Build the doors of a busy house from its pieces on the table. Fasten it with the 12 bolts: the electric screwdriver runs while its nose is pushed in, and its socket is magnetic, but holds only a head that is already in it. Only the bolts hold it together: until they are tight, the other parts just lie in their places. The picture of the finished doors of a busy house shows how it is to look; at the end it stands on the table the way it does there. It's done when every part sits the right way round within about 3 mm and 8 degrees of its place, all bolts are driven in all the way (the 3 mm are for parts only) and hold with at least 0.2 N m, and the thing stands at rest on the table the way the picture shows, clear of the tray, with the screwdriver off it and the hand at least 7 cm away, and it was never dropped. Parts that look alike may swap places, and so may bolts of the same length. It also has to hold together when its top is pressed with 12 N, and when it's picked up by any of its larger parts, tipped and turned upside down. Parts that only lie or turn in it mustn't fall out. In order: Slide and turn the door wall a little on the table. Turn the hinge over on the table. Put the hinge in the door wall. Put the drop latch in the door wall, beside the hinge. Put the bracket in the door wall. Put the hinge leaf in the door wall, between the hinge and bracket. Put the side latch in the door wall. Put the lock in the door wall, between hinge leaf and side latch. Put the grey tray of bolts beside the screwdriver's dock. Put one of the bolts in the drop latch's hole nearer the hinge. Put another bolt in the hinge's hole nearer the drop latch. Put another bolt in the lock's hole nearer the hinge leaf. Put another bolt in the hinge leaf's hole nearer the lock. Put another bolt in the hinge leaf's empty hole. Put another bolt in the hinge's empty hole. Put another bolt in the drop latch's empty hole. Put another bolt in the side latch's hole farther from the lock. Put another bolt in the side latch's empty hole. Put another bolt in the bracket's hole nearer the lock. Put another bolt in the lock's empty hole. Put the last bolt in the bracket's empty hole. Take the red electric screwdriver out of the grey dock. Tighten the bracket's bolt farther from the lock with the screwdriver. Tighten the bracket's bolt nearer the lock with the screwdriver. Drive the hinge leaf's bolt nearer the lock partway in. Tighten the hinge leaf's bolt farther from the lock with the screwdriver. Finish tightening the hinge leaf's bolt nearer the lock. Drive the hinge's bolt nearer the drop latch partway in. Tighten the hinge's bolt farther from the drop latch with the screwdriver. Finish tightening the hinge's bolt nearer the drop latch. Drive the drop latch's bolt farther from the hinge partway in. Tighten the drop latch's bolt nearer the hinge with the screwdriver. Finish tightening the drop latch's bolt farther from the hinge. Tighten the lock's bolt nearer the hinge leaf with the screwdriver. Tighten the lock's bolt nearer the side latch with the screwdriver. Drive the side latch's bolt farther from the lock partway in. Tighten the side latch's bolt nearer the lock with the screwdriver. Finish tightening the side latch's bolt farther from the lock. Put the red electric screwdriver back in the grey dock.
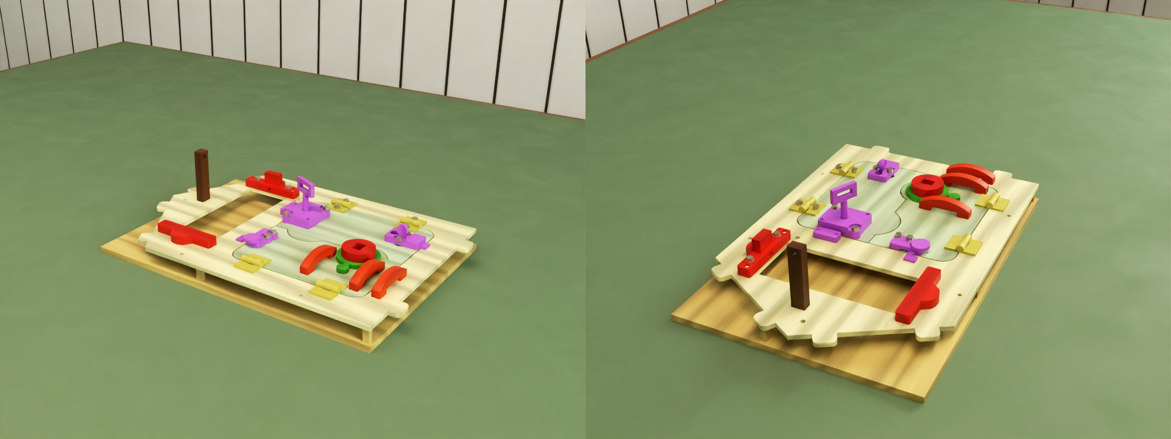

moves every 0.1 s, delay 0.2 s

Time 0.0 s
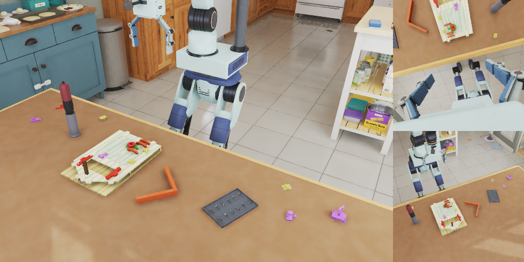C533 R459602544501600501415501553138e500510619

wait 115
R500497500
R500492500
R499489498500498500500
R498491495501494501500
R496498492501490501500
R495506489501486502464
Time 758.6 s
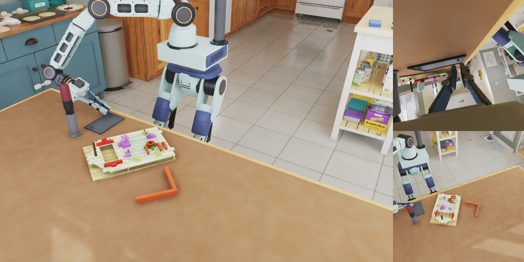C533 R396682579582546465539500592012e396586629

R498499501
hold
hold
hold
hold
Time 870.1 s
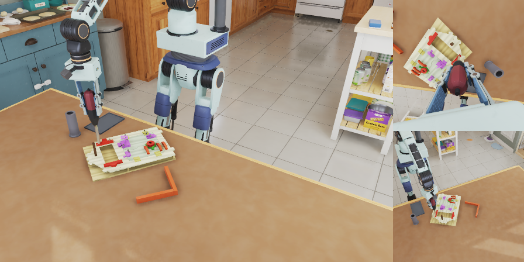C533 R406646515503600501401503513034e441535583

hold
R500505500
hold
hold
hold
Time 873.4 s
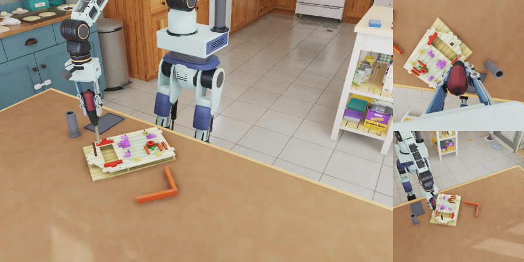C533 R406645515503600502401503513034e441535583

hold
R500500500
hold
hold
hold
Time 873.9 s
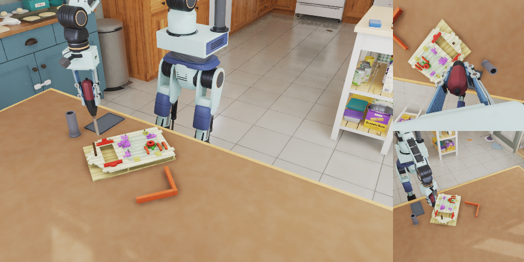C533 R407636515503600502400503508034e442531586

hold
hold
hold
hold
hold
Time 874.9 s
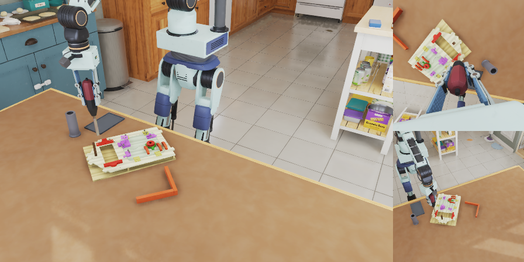C533 R407636515503600502400503508034e442531586

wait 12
R503500501
R507501504500501500500
R512502506500502500500
R516504507500502500500
R516506507500502500500
R513507507500502500500
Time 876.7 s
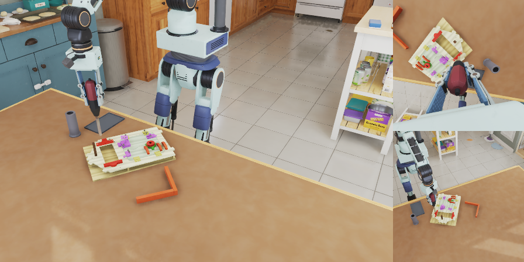C533 R410637517503600502401503510034e444528587

R508507505
R504507502
R501505500
hold
hold
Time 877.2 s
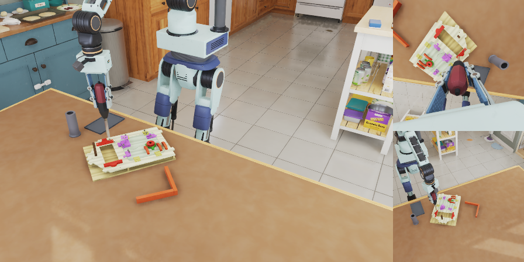C533 R415641519503600501401503513034e446526587

hold
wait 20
R501501501
R501503501
R501504501
R501503500
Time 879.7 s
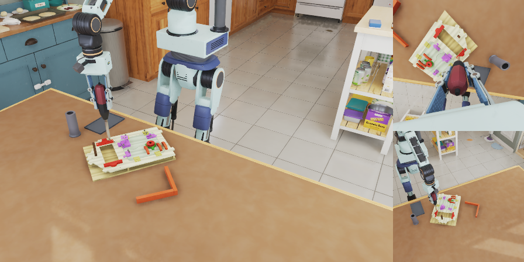C533 R415642519503600502401503512034e446527587

R501504500
R501504501
R501503501
hold
hold
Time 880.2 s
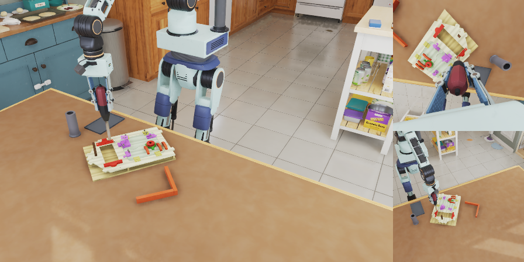C533 R416644519503600501401503512034e446527586

R500502500
R500503500
hold
hold
hold
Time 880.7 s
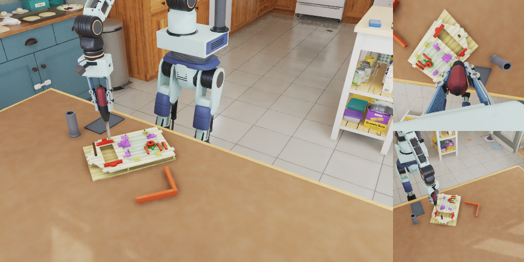C533 R416644519503600501401503512034e445528586

hold
hold
hold
hold
hold
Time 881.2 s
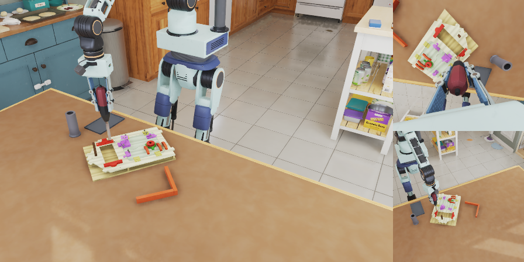C533 R416644519503600501401503512034e445528586

hold
hold
hold
R500503500
hold
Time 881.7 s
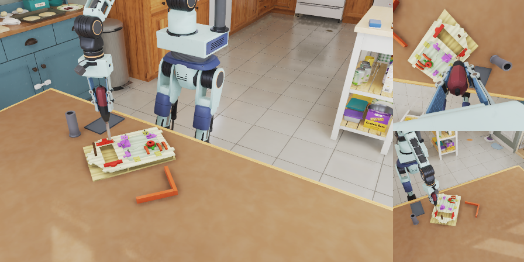C533 R416644519503600501401503512034e445528586

hold
hold
R500503501
hold
hold
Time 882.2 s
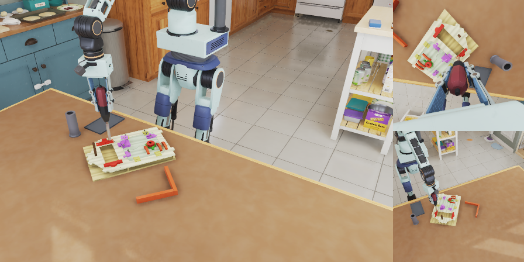C533 R416644519503600501401503512034e445528586

R500503500
hold
hold
hold
hold
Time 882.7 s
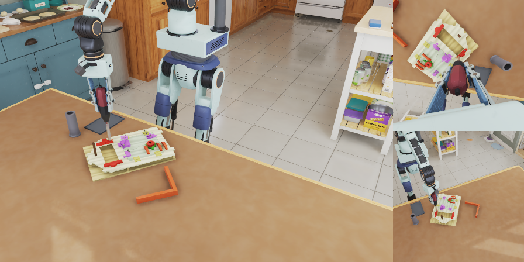C533 R416645519503600501401503512034e445528586

R500503501
hold
R500503500
hold
hold
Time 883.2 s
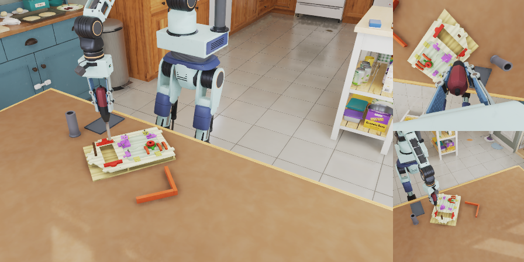C533 R416645519503600501401503512034e445528586

R501503501
R500504501
hold
R500503500
hold
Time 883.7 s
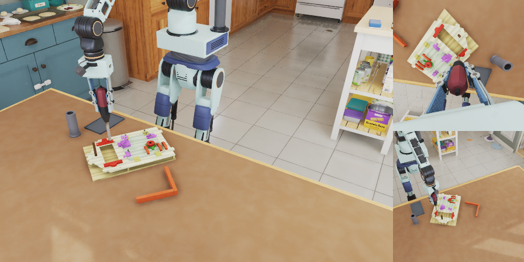C533 R416645519503600501401503512034e445528586

hold
hold
hold
hold
hold
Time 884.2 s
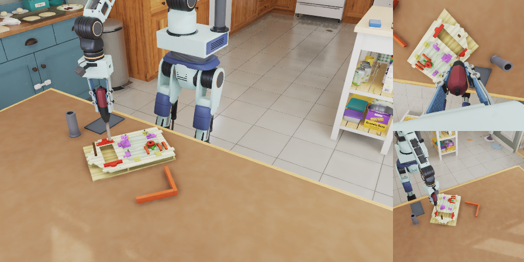C533 R416645519503600501401503512034e445528586

hold
hold
hold
R500504500
hold
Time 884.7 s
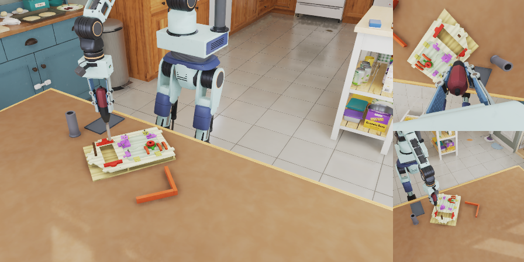C533 R416645519503600501401503512034e445528586

hold
hold
R501504501
hold
hold
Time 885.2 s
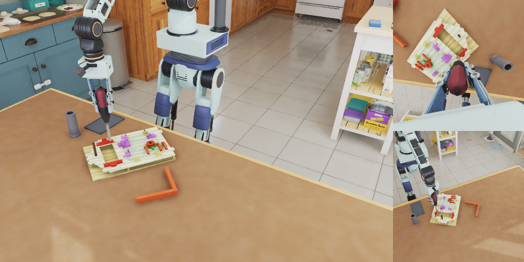C533 R416645519503600501401503512034e445528586

R500504500
hold
hold
hold
hold
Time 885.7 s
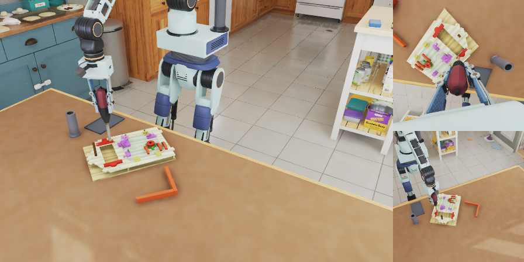C533 R416646519503600501401503512034e445528586

R500505500
hold
R500504500
hold
hold
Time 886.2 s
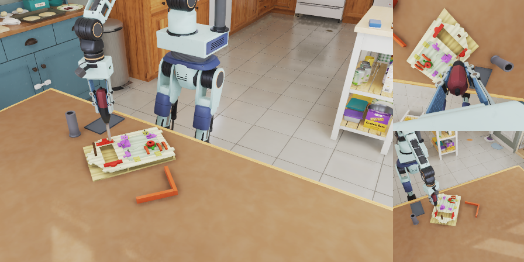C533 R416646519503600502401503512034e445529586

hold
hold
R500505501
hold
hold
R500504500
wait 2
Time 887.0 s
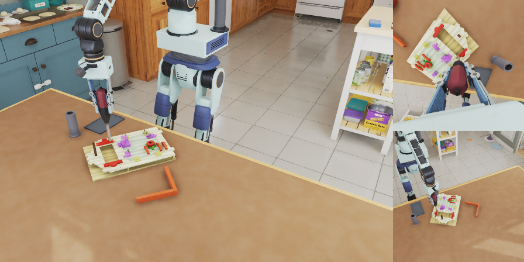C533 R416646519503600501401503512034e445528586

hold
hold
hold
hold
hold
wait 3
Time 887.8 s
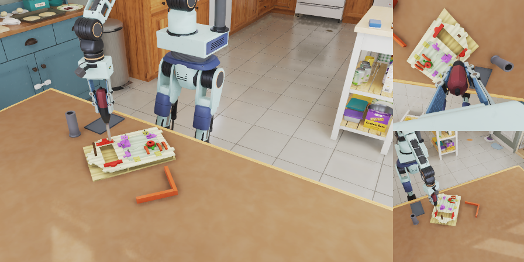C533 R416646519503600501401503512034e445529586

R500496501
R500476501500497500500
R500465501500495500500
R499472499
R499491500500499500500
hold
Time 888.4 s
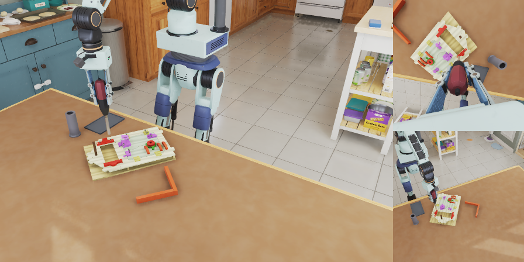C533 R416636519503600501400503508034e446524589

R500499500
hold
hold
hold
hold
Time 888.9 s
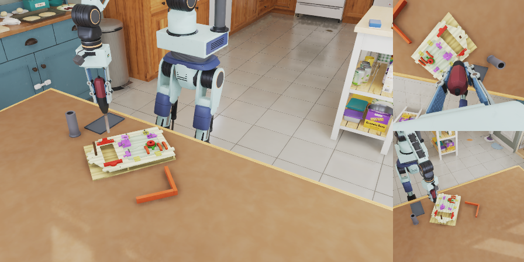C533 R416636519503600502400503508034e446524589

hold
hold
hold
hold
hold
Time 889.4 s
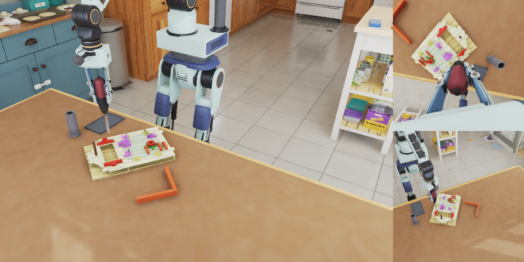C533 R416636519503600502400503508034e446524589

hold
hold
hold
hold
hold
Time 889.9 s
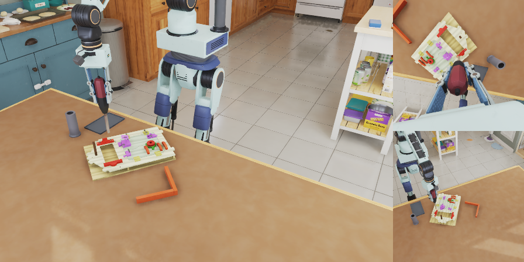C533 R416636519503600502400503508034e446524589

hold
hold
hold
hold
hold
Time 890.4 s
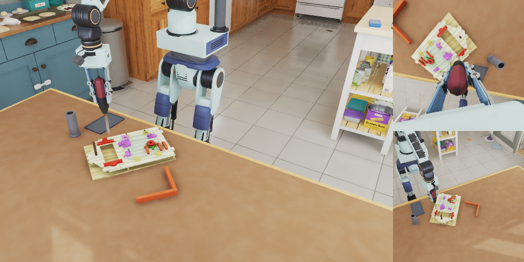C533 R416636519503600502400503508034e446524589

hold
hold
hold
hold
hold
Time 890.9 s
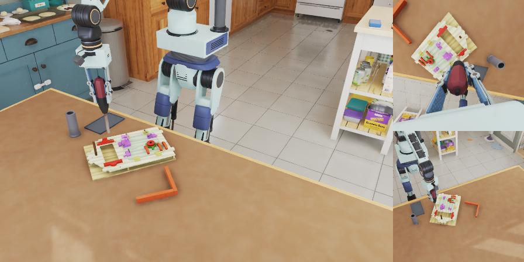C533 R416636519503600502400503508034e446524589

hold
hold
hold
hold
hold
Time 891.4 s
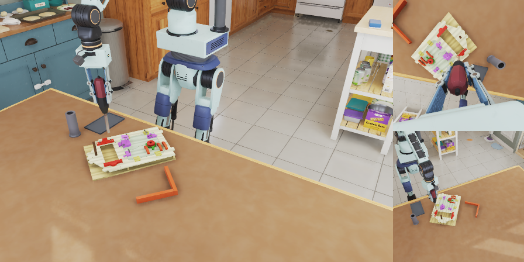C533 R416636519503600502400503508034e446524589

hold
hold
hold
hold
hold
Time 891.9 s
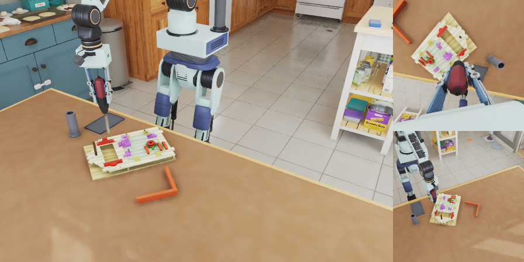C533 R416636519503600502400503508034e446524589

hold
hold
hold
hold
hold
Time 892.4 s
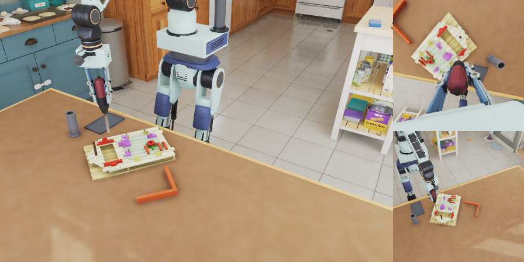C533 R416636519503600502400503508034e446524589

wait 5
R501499501
R504499503
R508499505499501501500
R513498509497501501500
R518499512496501501500
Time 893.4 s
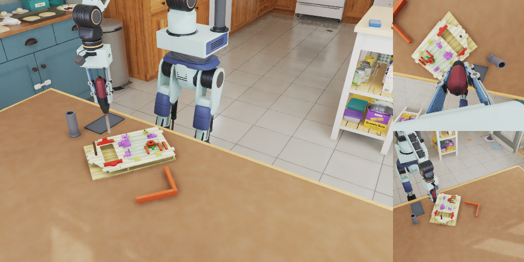C533 R417636520503600501400503508034e447522590

R522501516495502501500
R524504517495502501500
R522505515496502501500
R518506512497502501500
R512506508
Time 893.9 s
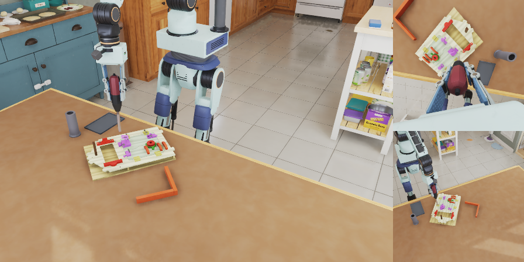C533 R428638528500600492401501511034e452514597

R508507506499501500500
R504507503
R502506501
R501503500
hold
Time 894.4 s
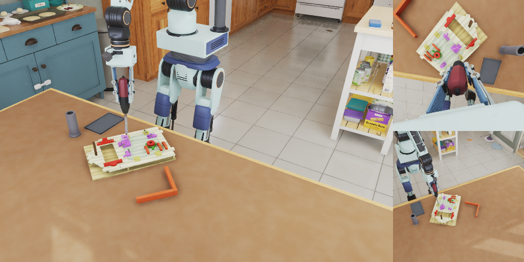C533 R433642531499599489401501513034e455511598

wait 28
R500500500
R499501500
R499502500
R499503501
R500504501
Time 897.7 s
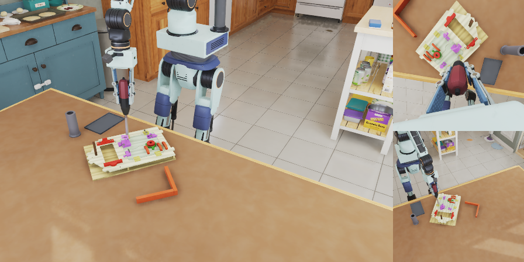C533 R433644531499599489401501513034e455512597

R500503500
R500503500
R500504500
hold
hold
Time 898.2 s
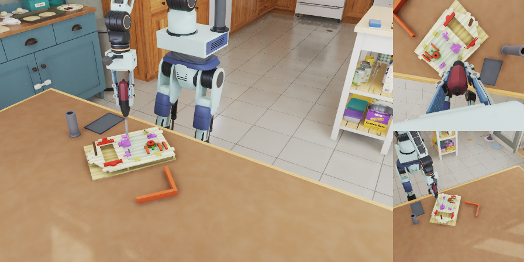C533 R432645531499599489401501513034e454513596

hold
R501502501
R501503501
hold
hold
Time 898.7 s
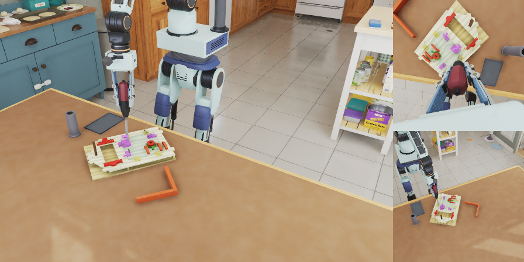C533 R433646531499599489401501513034e454513596

R499502498503500499500
R498503495504500499500
R498503494505500498500
R498503493506500498500
R498503492506500499500
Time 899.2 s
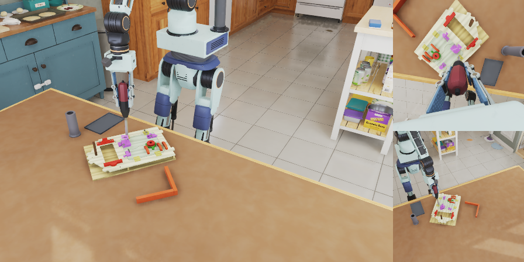C533 R432646530500600492401501513034e454515595

R498504493505500499500
R498504496503500499500
R499503498502500499500
hold
hold
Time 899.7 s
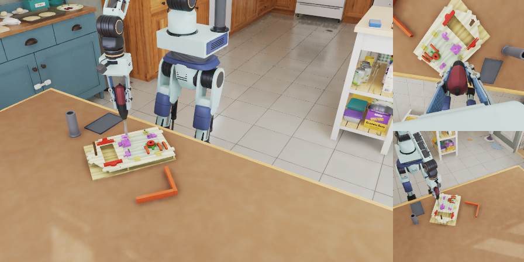C533 R431646526503600501401503513034e452520589

hold
hold
R500503500
hold
hold
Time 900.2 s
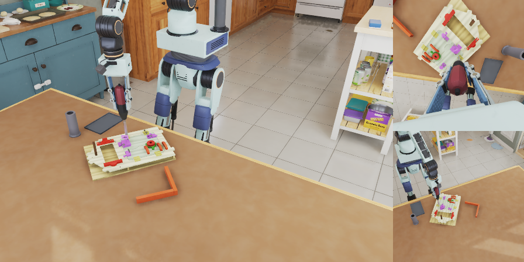C533 R431646525504600502401503513034e452521589

hold
hold
hold
hold
R500504500
